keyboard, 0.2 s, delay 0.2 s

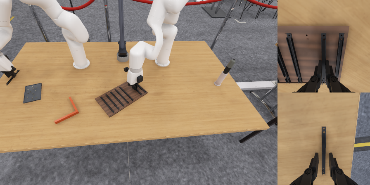R -846 720 728, 0 100 0, -100 0 1, 26. L 13 716 657, 0 100 0, 76 0 65, 9. Camera 1514, 4 77 64, 100 -6 0

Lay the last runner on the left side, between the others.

R> d1 f1 L> f3 s1 x9
